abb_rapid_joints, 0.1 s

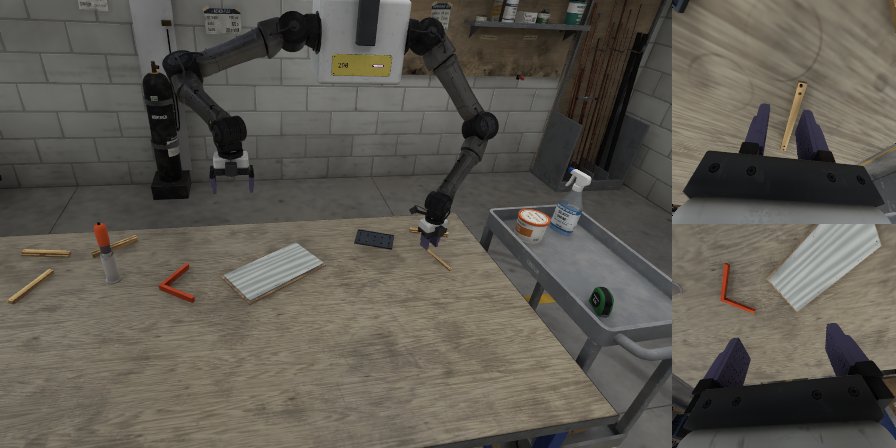R joints 29 72 -49 106 69 -77 31, 413 -446 351, 0 0 -100, 0 100 0, 94. L joints 28 38 -82 78 42 -53 71, 351 254 53, 0 0 -100, -29 96 0, 35. Torso joints 621. Base. Camera 1577 -407 969, -82 20 -54, 19 98 6
T_ROB_R: MoveAbsJ [29.0,71.6,-49.1,106.5,68.8,-77.4,30.7], vmax, fine, tool0;
T_ROB_R: g_MoveTo 94.0;
T_ROB_L: MoveAbsJ [27.7,37.8,-82.3,78.2,42.2,-52.7,70.7], vmax, fine, tool0;
T_ROB_L: g_MoveTo 34.7;
Set_torso [621.3];
Set_base [0.0,0.0,0.0];

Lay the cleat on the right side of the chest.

T_ROB_L: MoveAbsJ [27.6,37.7,-82.1,77.2,42.6,-52.0,70.2], vmax, fine, tool0;
